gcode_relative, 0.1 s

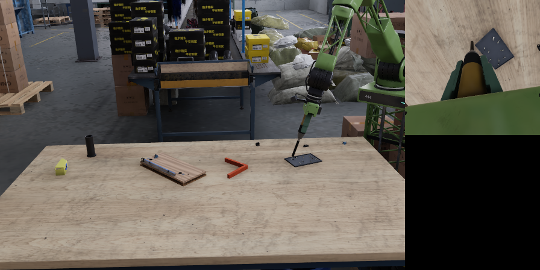R 880 -53 179, 19 -17 -97, -80 -60 -5, 34. Base. Camera 2393 845 845, -65 -66 -37, -70 71 -3

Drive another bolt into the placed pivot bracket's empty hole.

G91 G1 X10.3 Y4.9 Z3.5 A1.9 B1.5 C-2.9 S23.1
